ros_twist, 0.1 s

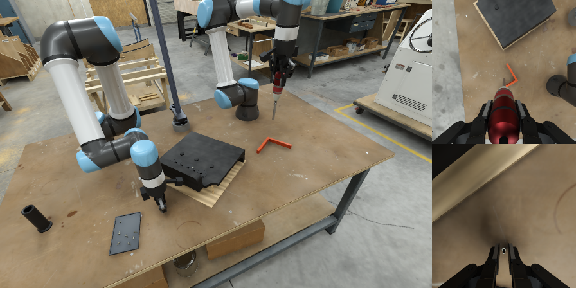R 526 -233 33, 0 0 -100, 100 0 0, 14. L 428 327 382, -1 -1 -100, -100 0 1, 37. Camera 1076 -218 724, -72 29 -63, 41 91 -5

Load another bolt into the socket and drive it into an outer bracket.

right_twist: {linear: {x: 0.000, y: 0.000, z: 0.000}, angular: {x: 0.00, y: 0.00, z: 0.00}}
right_gripper: {position: 0.014}
left_twist: {linear: {x: 0.000, y: 0.000, z: 0.000}, angular: {x: 0.00, y: 0.00, z: 0.00}}
left_gripper: {position: 0.027}
